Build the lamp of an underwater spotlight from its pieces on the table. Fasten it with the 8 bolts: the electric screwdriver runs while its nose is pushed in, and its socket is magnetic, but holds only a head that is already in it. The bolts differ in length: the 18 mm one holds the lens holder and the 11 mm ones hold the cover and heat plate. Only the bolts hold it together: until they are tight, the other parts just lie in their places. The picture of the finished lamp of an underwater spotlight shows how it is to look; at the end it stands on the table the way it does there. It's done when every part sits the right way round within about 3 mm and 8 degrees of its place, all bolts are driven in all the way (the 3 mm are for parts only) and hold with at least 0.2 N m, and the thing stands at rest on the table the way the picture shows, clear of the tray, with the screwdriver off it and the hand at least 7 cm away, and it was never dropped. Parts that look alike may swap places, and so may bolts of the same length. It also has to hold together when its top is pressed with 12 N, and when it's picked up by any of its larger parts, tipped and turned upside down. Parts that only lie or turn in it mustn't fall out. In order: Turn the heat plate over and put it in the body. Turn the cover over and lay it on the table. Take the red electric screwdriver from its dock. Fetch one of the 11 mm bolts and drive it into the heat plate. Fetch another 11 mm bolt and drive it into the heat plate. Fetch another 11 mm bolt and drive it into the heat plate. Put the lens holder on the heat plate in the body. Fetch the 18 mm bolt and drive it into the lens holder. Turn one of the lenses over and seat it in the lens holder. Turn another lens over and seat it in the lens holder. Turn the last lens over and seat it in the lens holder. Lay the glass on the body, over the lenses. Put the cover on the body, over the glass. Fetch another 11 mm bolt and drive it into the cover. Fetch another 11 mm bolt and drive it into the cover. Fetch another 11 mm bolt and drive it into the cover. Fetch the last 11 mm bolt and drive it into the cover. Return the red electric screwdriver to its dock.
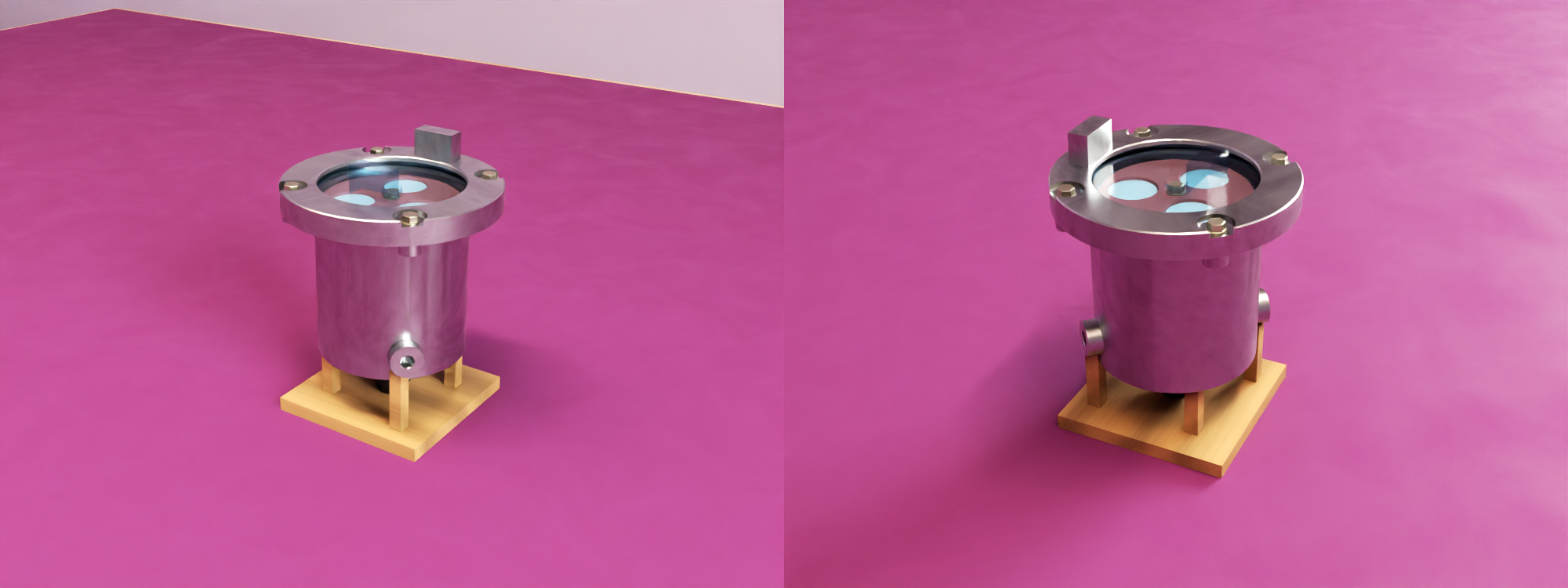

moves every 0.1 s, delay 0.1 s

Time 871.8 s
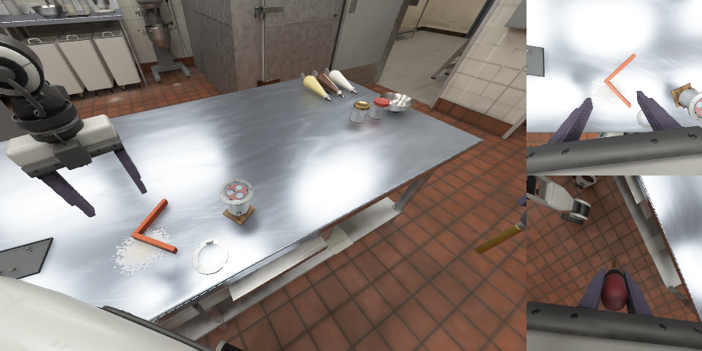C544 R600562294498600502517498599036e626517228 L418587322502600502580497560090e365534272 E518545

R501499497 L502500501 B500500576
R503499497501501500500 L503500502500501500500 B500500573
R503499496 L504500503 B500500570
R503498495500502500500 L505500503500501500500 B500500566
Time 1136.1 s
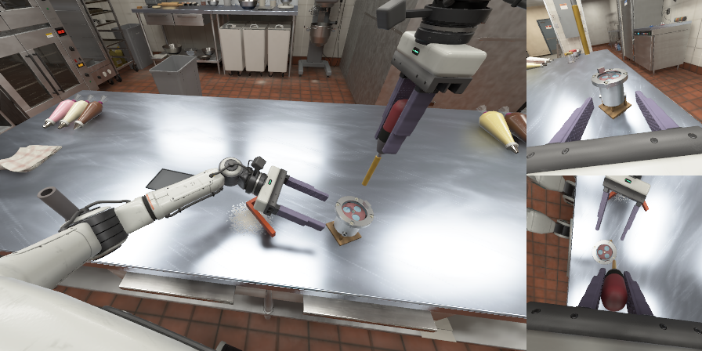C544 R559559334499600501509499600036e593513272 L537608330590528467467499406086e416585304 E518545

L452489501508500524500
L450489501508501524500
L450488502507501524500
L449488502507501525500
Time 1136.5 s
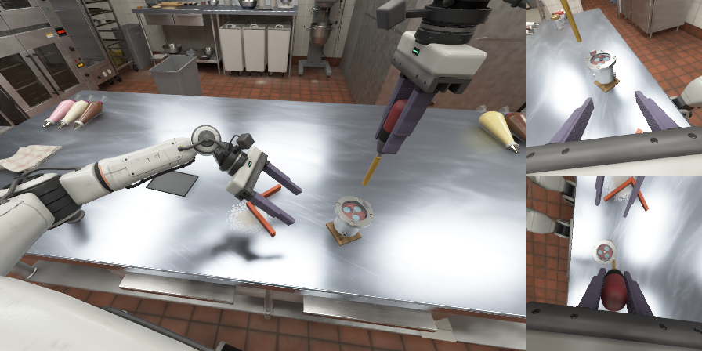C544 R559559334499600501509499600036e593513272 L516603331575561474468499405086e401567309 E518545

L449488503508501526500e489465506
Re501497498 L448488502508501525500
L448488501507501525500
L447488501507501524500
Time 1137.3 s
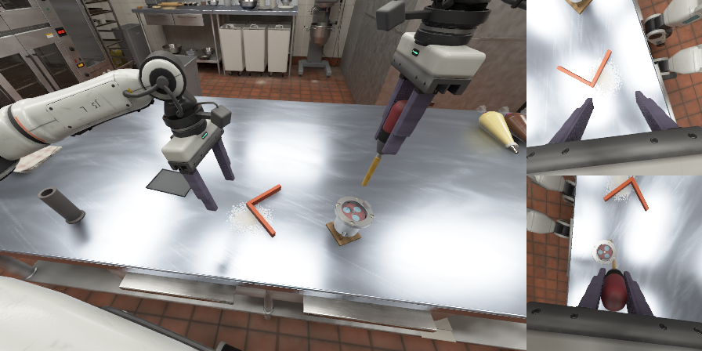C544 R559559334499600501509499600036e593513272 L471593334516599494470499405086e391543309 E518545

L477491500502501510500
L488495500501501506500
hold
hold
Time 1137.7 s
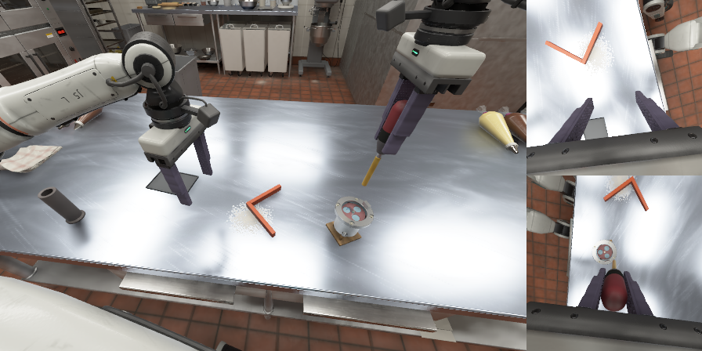C544 R559559334499600501509499600036e593513272 L459588334501600498470499405086e390540309 E518545

hold
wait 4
B500500501
R499499501 L498500499500499500500 B500500505
R495499502500499500500 L495500498 B500500511
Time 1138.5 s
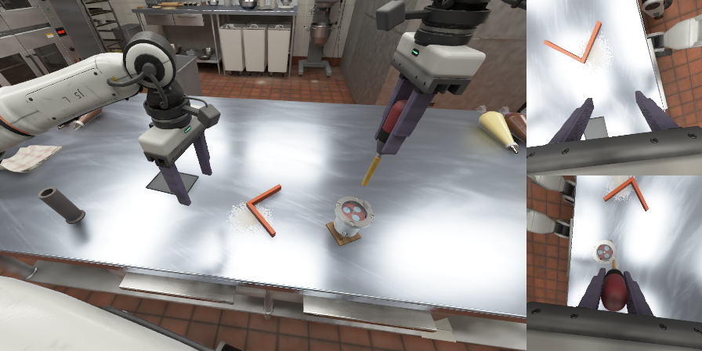C544 R559559334499600501509499600036e593513272 L459589334500600498469498405086e390540309 E518545

R491499504500498500500 L491500498500498500500 B500500518
R489499505501498500500 L490500497500497500500 B500500523
R489499506501498500500 L490500496 B500500529
R490499505500497500500 L490500496500498500500 B500500534
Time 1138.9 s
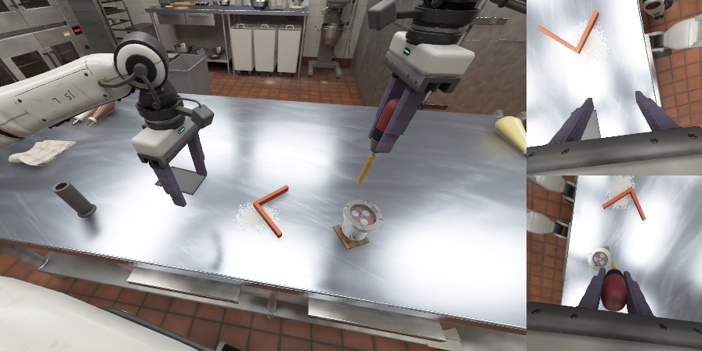C544 R556559336499600502507498600036e590513274 L456589333500600498472498404086e388540307 E518545

R489499505500497500500 L490500497500497500500 B500500540
R489499505500498500500 L490500497500497500500 B500500545
R490499505500498500500 L491500496499498500500 B500500549
R491499504501498500500 L491500496499498500500 B500500554
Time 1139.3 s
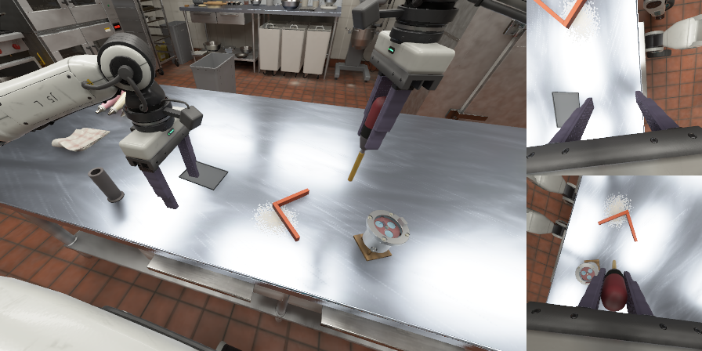C544 R551559339498600501503499600036e586513276 L452589332500600498476498403086e384540303 E518545

R491499504501498500500 L491500497500498500500 B500500559
R491498504500498500500 L491500497500498500500 B500500563
R491498503500498500500 L492500496500498500500 B500500566
R492499503501498500500 L493500497500498500500 B500500569
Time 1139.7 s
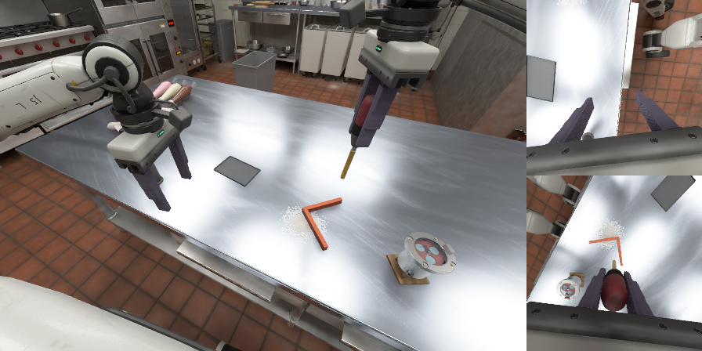C544 R548559341498600501500499600036e582512278 L448589330500600498479498402086e381539300 E518545

R493499503501498500500 L494500497500498500500 B500500573
R493499502 L495500497 B500500576
R493499502500499499500 L495500498500499500500 B500500578
R495499502 L495500498500499500500 B500500579
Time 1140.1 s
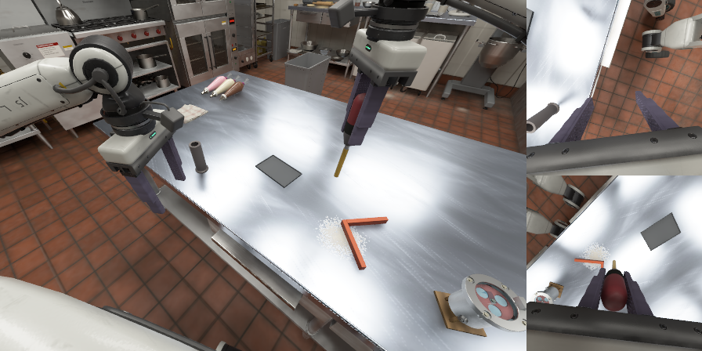C544 R544559342498600502498498600036e579512279 L445589329500600498481498402086e378539297 E518545

R496499501500499500500 L496500498500499500500 B500500581
R497499501 L497500498500499500500 B500500583
R497499501501499500500 L498499498 B500500583
R497499500501499500500 L498499499 B500500583
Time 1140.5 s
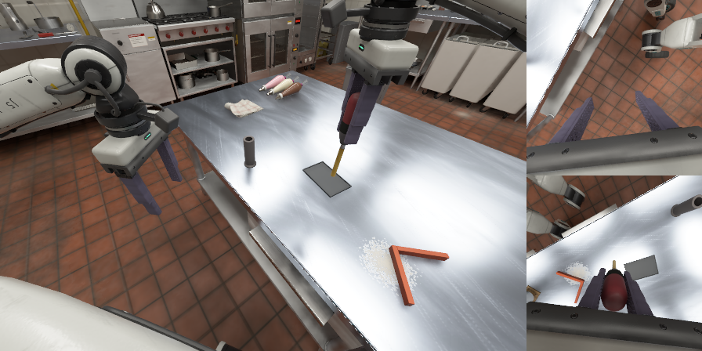C544 R542559343499600501496499600036e576512280 L443589328501600498483498401086e377539295 E518545

B500500583
B500500583
B500500582
R501499500 L501500500 B500500580
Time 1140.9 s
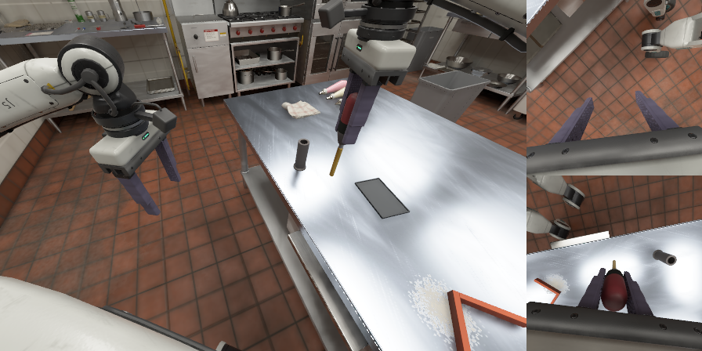C544 R542559343499600502495498600036e576512280 L443589328501600498483498401086e376539295 E518545

R503498499 L502500500 B500500578
R504499498500501500500 L503500501 B500500576
R504499498 L504500502500501500500 B500500574
R504499498500501500500 L504500502 B500500571
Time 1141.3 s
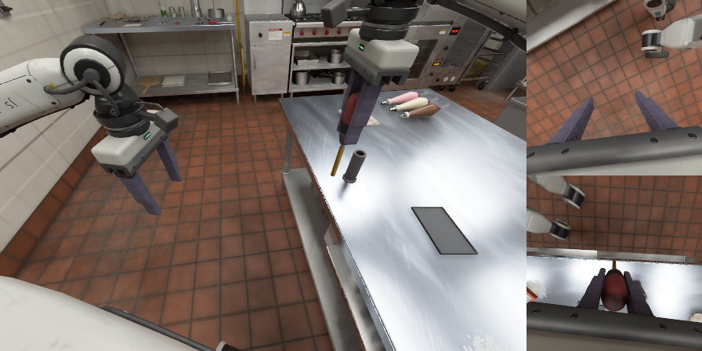C544 R543559342499600502496498600036e577512280 L443589328501600498483498401086e377539296 E518545

R505499498 L504500502500501500500 B500500567
R507499497500502501500 L505500502500502500500 B500500563
R508499497 L507500502 B500500559
R507499497500502500500 L507500502500502501500 B500500555
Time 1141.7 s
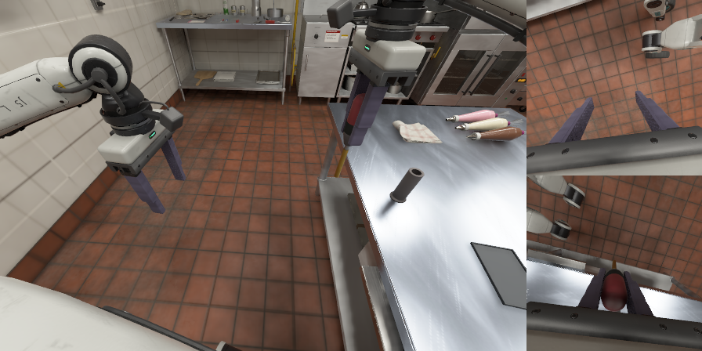C544 R545559341499600501498499600036e579512279 L445589329501600498481498402086e379539298 E518545

R507499497 L507500503 B500500551
R508499496500502500500 L507500503500502500500 B500500546
R510498496 L507500503500502500500 B500500541
R510499495500502500500 L509499503500502500500 B500500535
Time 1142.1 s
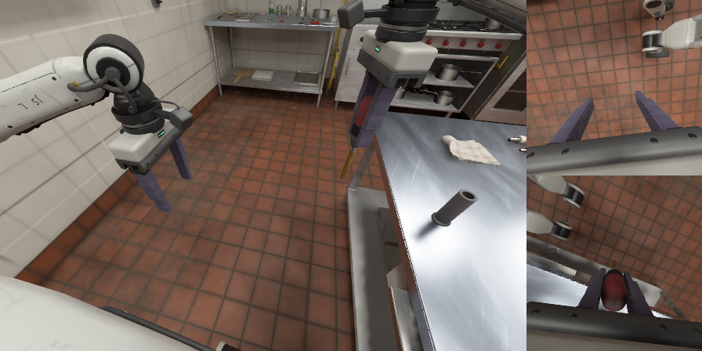C544 R548559340499600501501499600036e583512278 L449589331500600498478498402086e382540301 E518545

R510499495500503500500 L509499503500502500500 B500500530
R510499495500503500500 L509500503500502500500 B500500525
R510499495500502500500 L510500503500503500500 B500500519
R511499495500502500500 L510500503500503500500 B500500512
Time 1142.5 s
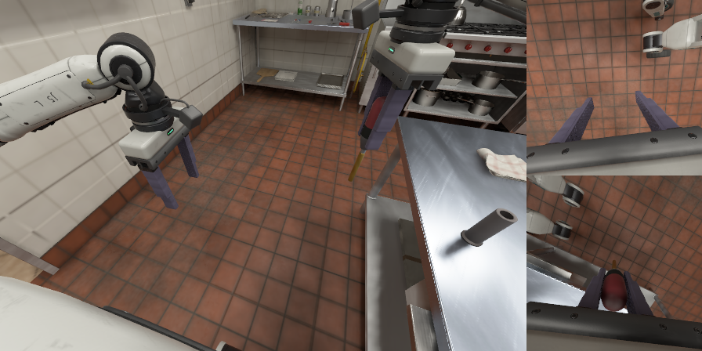C544 R553559338499600501504499600036e587513276 L453589332500600498475498403086e385540304 E518545

R512499494500503500500 L511500503500503500500 B500500507
R511499494500503500500 L511500504 B504500502
R509499495500502500500 L509500503501502500500 B514500500
R506500497 L506500503500502500500 B527500500
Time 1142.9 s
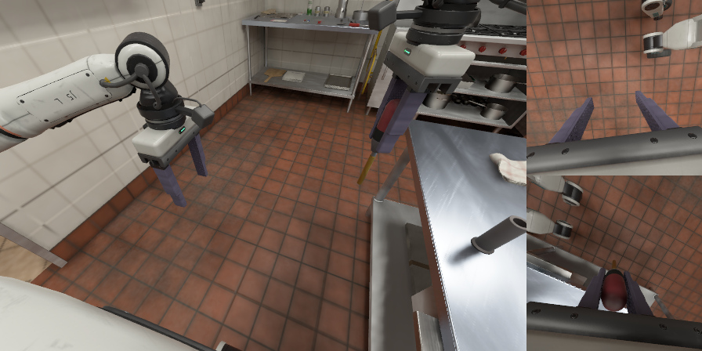C544 R558559336499600502508498600036e592513273 L457589334500600498471498404086e389541308 E518545

R504500500 L504501503 B533500500
B526500500
R500499499500501500500 B511500500
hold
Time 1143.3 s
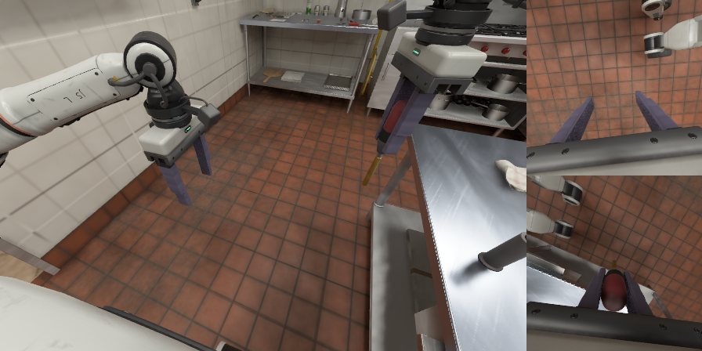C544 R559560334499600501509499600036e593513271 L459589334500600497470497405086e390541308 E518545

R499497497
hold
hold
hold
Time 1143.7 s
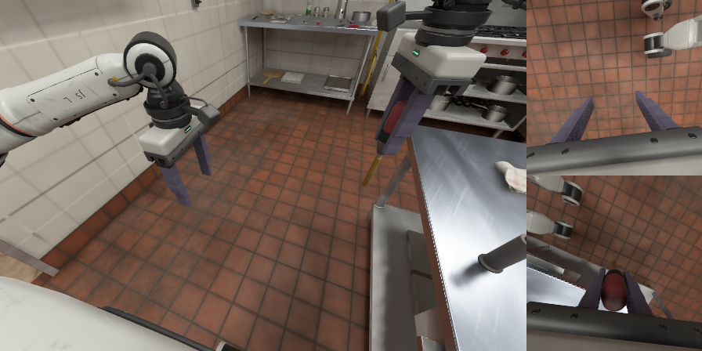C544 R559559334499600502510498599036e594513272 L459589334500600498470498405086e390541309 E518545

hold
hold
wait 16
E499500
E486500
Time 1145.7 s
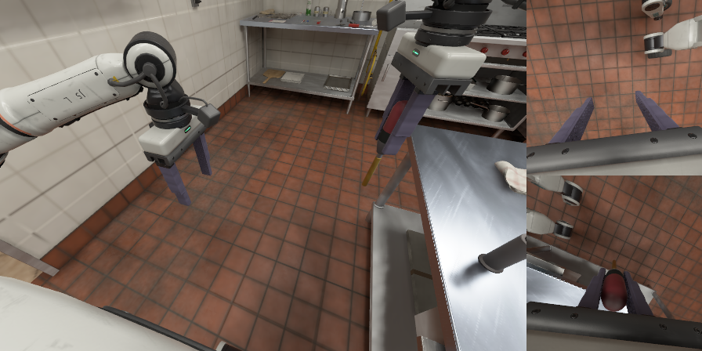C544 R559559334499600502510498599036e593513272 L459589334500600498470498405086e390541309 E518545

E459500
E426500
E400500
E391500
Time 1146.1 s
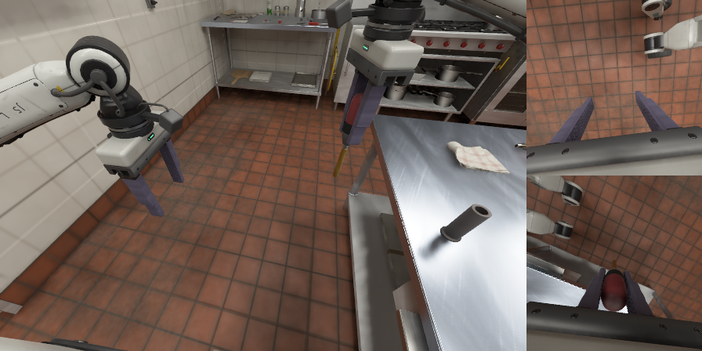C544 R538559345499600501490498599036e584513291 L440589324501600498489498401086e378541286 E506545

E402500
E431500
hold
hold
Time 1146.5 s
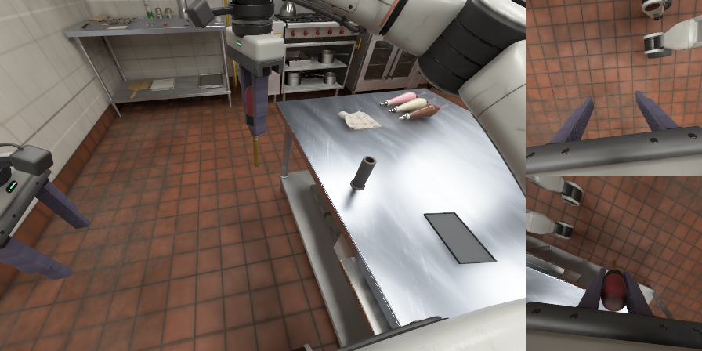C544 R492559352498600501452498588036e555513320 L409589295501600498529498404086e367541236 E484545

hold
hold
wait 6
R502499500
R508497502e507495499
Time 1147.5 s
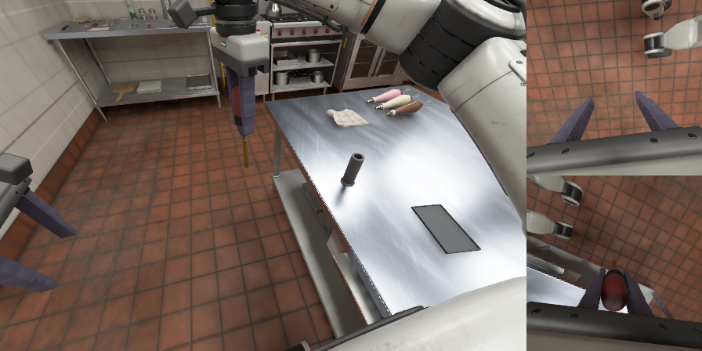C544 R488559352498600501450498586036e552513321 L407589292502600498531498405086e367541232 E482545

R517496505e515491497
R530494508
R540493511
R545492512e534494495
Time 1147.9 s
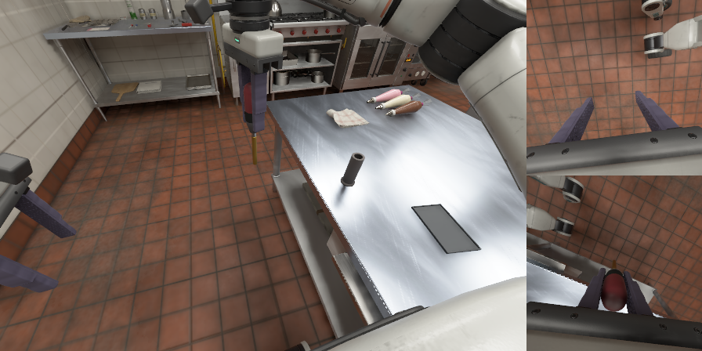C544 R496558354498600501450498586036e559511321 L407588292502600498531498405086e367541232 E482545

R547492512e535491492
R548493512
R549495513
R548497513
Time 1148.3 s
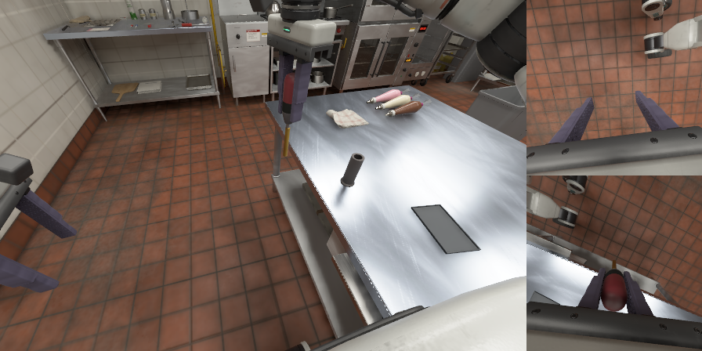C544 R517555359498600501450498586036e575510318 L407589293502600498531498405086e367541232 E482545

R547498512
R547500512
R547502512
R549506513
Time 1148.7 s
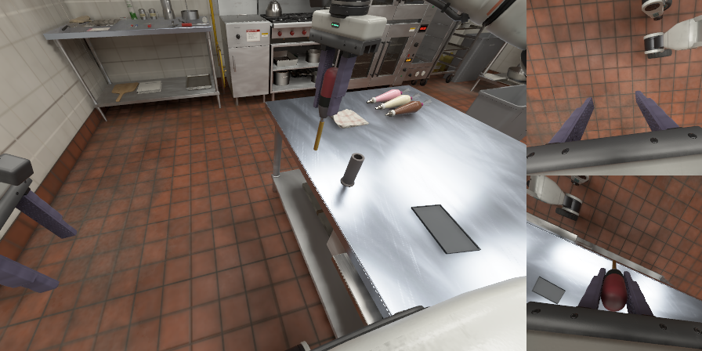C544 R538555365497600501449498586036e587512314 L407589292502600498531498405086e367541232 E482545

R549509513e521506490
R547513511
R543515510
R537517509
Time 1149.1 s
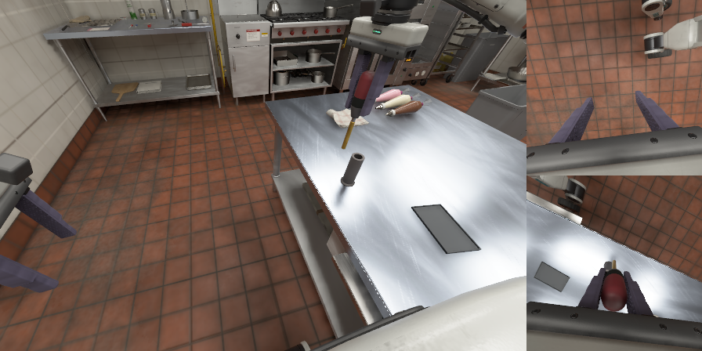C544 R559559370497600501449498586036e597515310 L407589292502600498531498405086e367541232 E482545

R528516508
R516514505
R506511502
R501505501
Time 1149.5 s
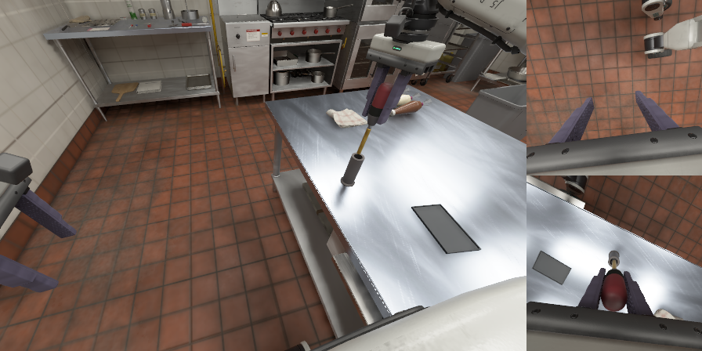C544 R572567373498600501450498586036e602520308 L407589292502600498531498405086e367541232 E482545

hold
hold
hold
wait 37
R501503500
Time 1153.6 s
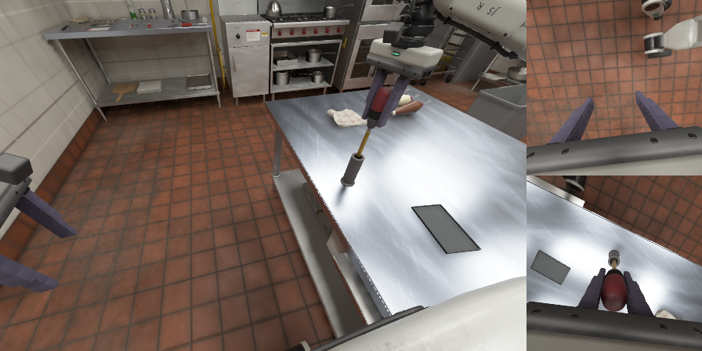C544 R572568373498600501450498586036e602520308 L407589292501600498531498405086e367541232 E482545

R501510500
R501520501
R501529501
R501534500
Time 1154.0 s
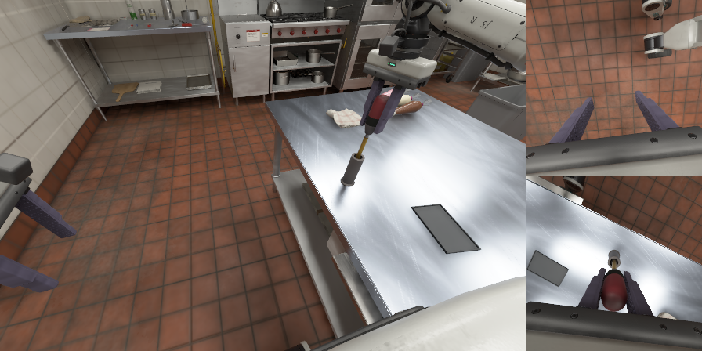C544 R573575374498600501450498586036e603522308 L407589292502600498531498405086e367541232 E482545

R500536499
R499532499e504508498
R499523500
R499513500
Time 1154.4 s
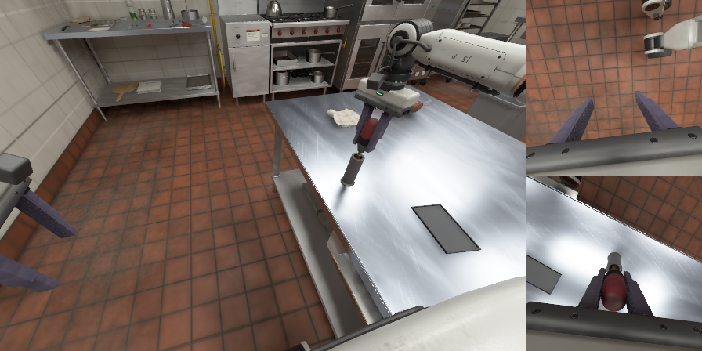C544 R573590374498600501450498586036e605527307 L407589292501600498531498405086e367541232 E482545

hold
hold
hold
hold
R500499500
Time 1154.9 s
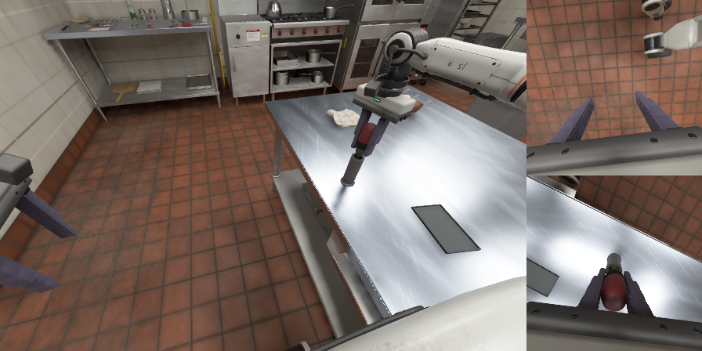C544 R573593374498600501450498586036e605528307 L407589292501600498531498405086e367541232 E482545

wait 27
R500500500
R500502500
R500505499
R500506499
R500506500
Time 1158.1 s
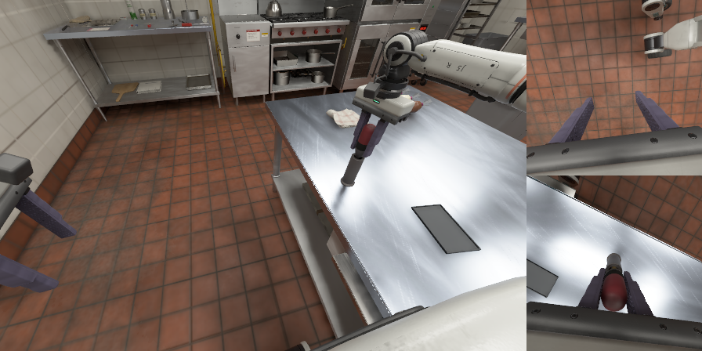C544 R573594374498600501450498586036e605529307 L407589292502600498531498405086e367541232 E482545

R500505500
R500504500
hold
hold
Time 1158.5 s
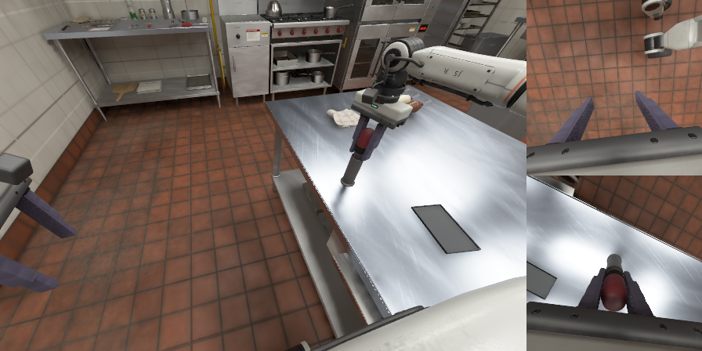C544 R573597374498600501450498586036e605530307 L407589292502600498531498405086e367541232 E482545

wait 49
R500501500500500500522
hold
hold
hold
hold
hold
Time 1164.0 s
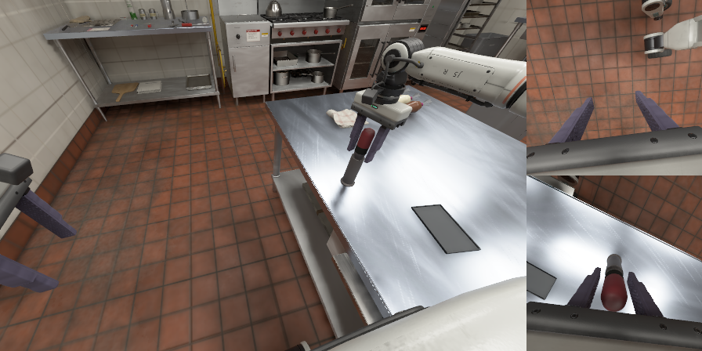C544 R573597374498600501450498586058e605530307 L407589292502600498531498405086e367541232 E482545

R500500500
hold
R500499500
R500494500
R499486500
R499477500
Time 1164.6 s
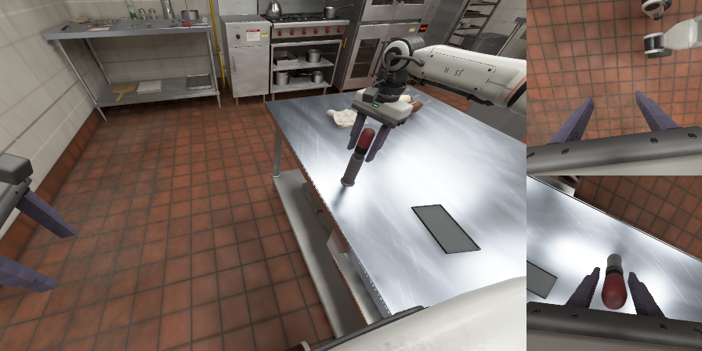C544 R573595374498600501450499586058e605530307 L407589292501600498531498405086e367541232 E482545

R500469501
R500465501
R500463500
R500465500
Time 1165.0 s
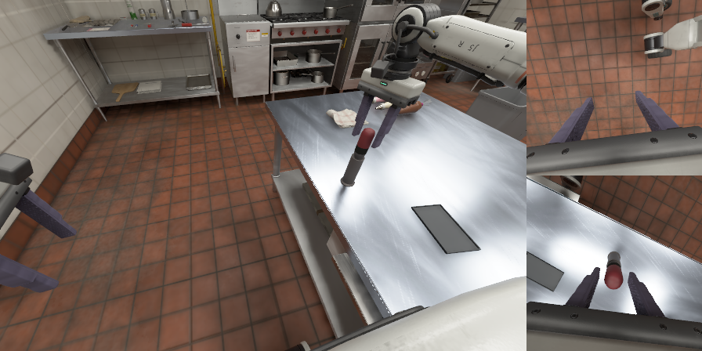C544 R573581374498600501450498586058e604526307 L407589292501600498531498405086e367541232 E482545

R500470499
R500483499
hold
hold
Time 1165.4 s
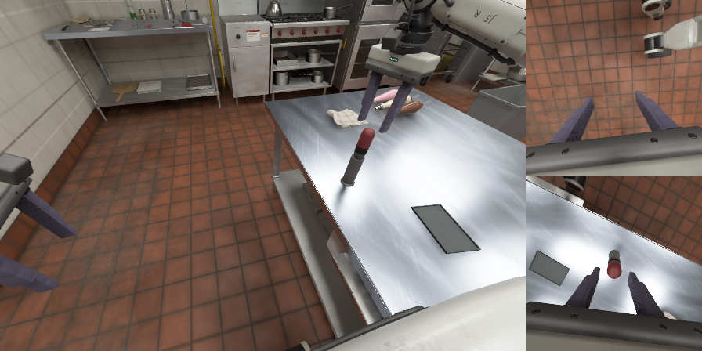C544 R573571374498600501450498586058e603522308 L407589293502600498531498405086e367541232 E482545

hold
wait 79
E490500
E466500
E433500
